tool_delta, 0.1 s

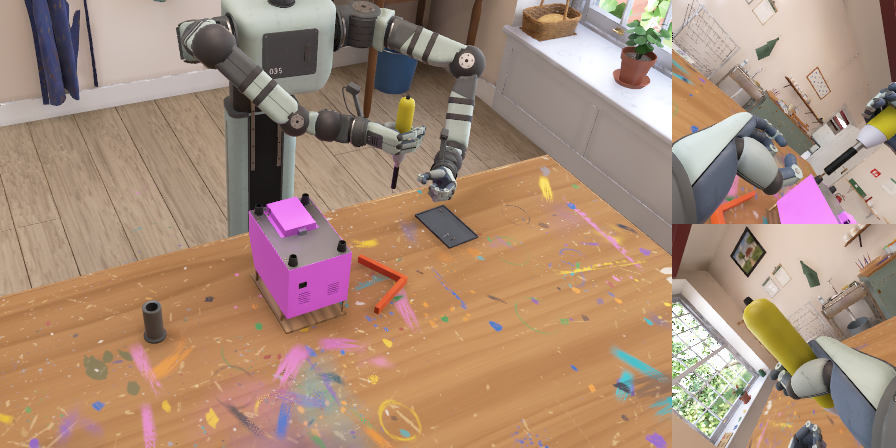R 237 832 1352, 94 -3 35, 35 -1 -94, 0, tips 12 46 97, 18 38 103, 4 33 101, -10 35 101. L 267 985 1366, -80 -21 -57, -58 0 82, 6, tips 15 -26 90, 15 -53 92, 6 -37 62, -8 -33 55. Base. Camera 1218, 4 63 78, 100 -7 0

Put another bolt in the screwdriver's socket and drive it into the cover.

R499500462500498500501t505518489i498484491m501499499r500499499 L512504512500495500499t500500500i500500500m500500500r500500499 B500500500
